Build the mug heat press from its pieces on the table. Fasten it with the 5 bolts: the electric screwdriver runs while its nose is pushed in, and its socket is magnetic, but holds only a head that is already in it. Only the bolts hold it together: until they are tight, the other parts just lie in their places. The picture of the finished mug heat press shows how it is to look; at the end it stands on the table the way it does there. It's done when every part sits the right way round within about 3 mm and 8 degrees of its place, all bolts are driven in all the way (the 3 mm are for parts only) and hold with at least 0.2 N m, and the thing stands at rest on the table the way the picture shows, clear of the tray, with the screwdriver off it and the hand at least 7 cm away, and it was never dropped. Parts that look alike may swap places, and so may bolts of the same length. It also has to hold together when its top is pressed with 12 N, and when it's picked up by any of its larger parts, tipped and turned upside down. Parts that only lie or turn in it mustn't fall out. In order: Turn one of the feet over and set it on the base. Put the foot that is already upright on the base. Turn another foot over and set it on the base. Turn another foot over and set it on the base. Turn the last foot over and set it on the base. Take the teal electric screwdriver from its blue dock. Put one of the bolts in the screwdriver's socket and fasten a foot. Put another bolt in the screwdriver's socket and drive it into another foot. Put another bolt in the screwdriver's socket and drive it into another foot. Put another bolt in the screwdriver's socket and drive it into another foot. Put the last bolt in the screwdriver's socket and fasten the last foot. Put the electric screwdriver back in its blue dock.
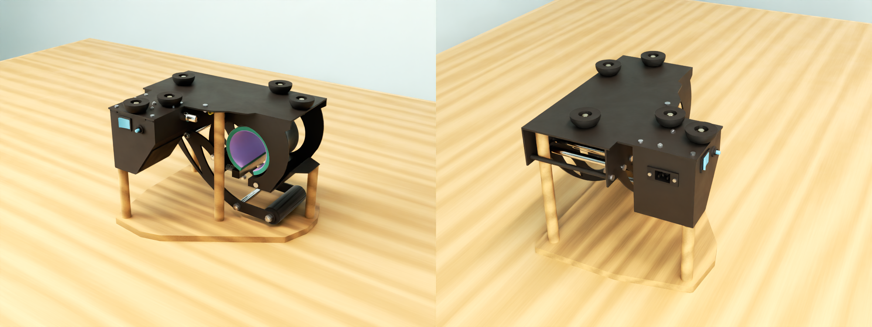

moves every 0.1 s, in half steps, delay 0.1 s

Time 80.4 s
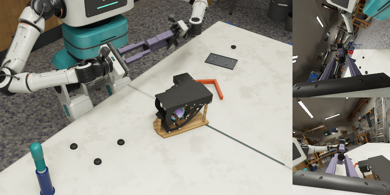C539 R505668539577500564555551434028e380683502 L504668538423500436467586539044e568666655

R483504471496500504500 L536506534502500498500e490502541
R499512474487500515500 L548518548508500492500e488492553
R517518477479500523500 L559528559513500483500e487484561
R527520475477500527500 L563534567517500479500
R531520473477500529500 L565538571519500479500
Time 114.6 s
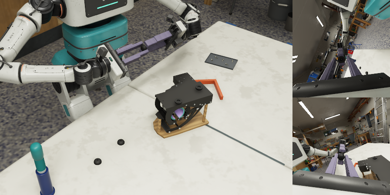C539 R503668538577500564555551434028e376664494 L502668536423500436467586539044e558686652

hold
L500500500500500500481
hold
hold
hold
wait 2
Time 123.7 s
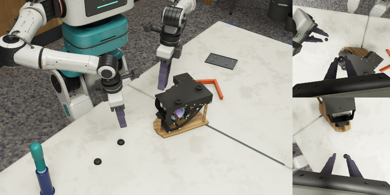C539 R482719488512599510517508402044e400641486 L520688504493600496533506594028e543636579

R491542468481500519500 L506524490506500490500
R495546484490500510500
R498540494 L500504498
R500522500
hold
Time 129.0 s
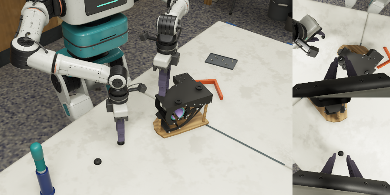C539 R480731483500600500516500401044e409643486 L521693502500600500534501594028e536635574

R498538502 L498532500
R498534500 L500522500
R500524498 L500514502
R500512500 L500508502
L502506500
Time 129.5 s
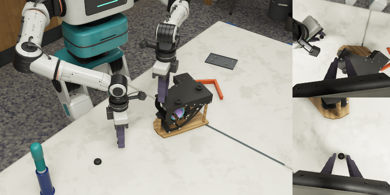C539 R480740483500600500516500401044e410648487 L521700502500600500534500594028e536639574

R500500500 L502506500
L500506500
hold
hold
R500500500500500500481 L500502500500500500509
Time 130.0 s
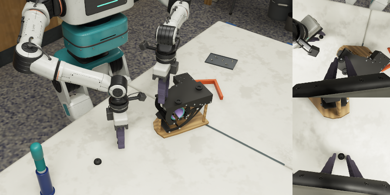C539 R480740483500600500516500401044e410648487 L521701502500600500534501594028e537640575

hold
hold
hold
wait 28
R500494500 L500494500
R502478500 L500476502
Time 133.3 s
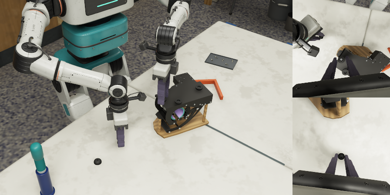C539 R480740483500600500516500401028e410648487 L521701502500600500534501594037e537640575

R502462504502500498500 L498462504498500502507
R503454514506500494500 L496464510492500508500
R507452524511500487500 L493474518487500517500
R514452533517500479500 L491480526481500523500
R516454541523500475500 L489482531479500527500e573522567
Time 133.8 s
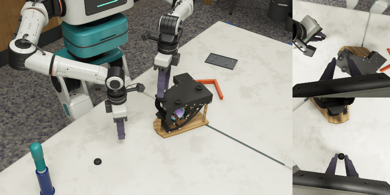C539 R481731486506600504516503401028e406644486 L520694504493600494533508594044e543639579

R516454543525500473500 L489482531479500527500
R516452541523500473500 L489482531479502529500
R518452541523500473500 L489482531477502529500
R518452543525500473500 L491480530477500527500
R516454543525500473500 L489480531479500527500
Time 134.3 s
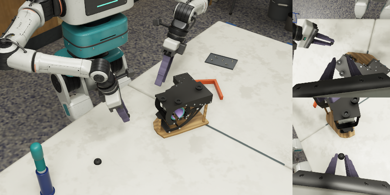C539 R486717498530592524519519404028e392645487 L518689513469591473528536589044e561647598

R516454541523500473500 L489482531479500529500
R518452543523500473500 L490482533479500529500
R520450543525498473500e470506509 L492480534479502527500
R516448541525498473500 L492478532477502527500
R514448539523500473500 L492480532477500527500
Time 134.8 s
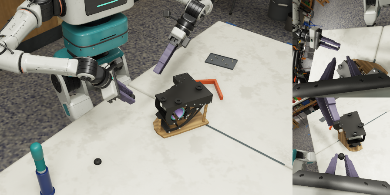C539 R491704510552574543526534410028e383647489 L515684522447573456516559579044e568658619

R514448539523500473500 L492482534479500527500
R514446539523500471500 L492476532479500527500
R514448539525500471500 L492476532477502527500
R514448539525500473500 L494478534477502527500
R514446539523500473500 L496478534477500529500
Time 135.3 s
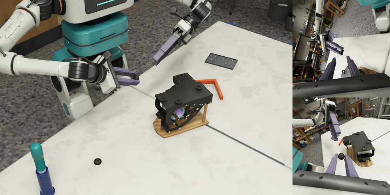C539 R495689521568547556536545418028e376652492 L512678531432547443498576564044e568668639

R512444539523500473500 L494476534477500529500
R512446537523500473500 L492476534479502527500
R512448537523500473500 L494478532479502527500
R512450537523500473500 L493478530479500525500e478536543
R512456535521500475500e506534504 L493480524481500523500
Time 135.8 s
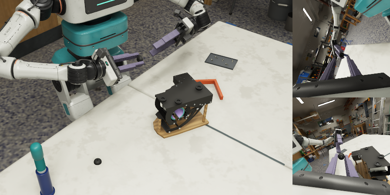C539 R499674531577516562548550428028e373659495 L511672540424515437477585547044e562677656

R517472529513500485500 L484486507487500515500
R521486523 L478492493494500506500
R515496513502500498500 L484498493
R504500504
hold
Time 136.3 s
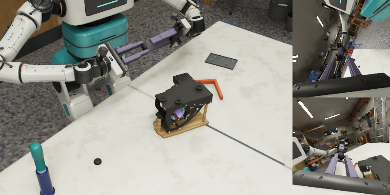C539 R503667538577500563554551434028e376664495 L507669542423500436467586539044e558683659

hold
hold
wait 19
L496498492
L487496481
L481496475
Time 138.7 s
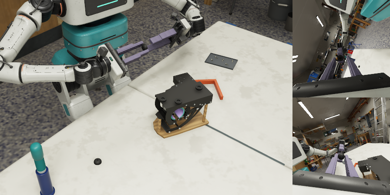C539 R503668538578499563554551434028e376665495 L507668541423500436467586539044e558683658

L479498479
L485500487
hold
hold
L502500500500500500481
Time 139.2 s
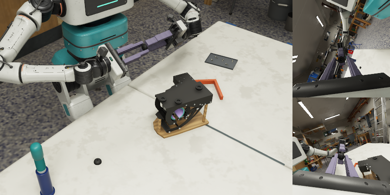C539 R503668538578499563554551434028e376665495 L502668537423500436467586539044e559684653

hold
L500500500
hold
hold
hold
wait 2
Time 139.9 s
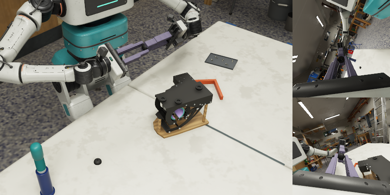C539 R503668538578499563554551434028e376665495 L503668537423500436467586539028e559684653

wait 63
R500500500500500500516
hold
hold
hold
hold
hold
R496500496 L504500504
R483500485 L517500513
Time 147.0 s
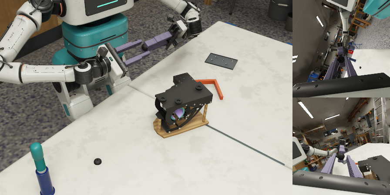C539 R503668538578499563555551434044e376665495 L503668537423500436467586539028e559684653

R473506473496500502500 L527502519502500498500
R470518463490500510500 L529508513510500492500
R472530453485500519500 L526514503517500485500
R472542447481498523500 L524516495523500479500
R471548445479498527500 L522520491525498477500e531446483
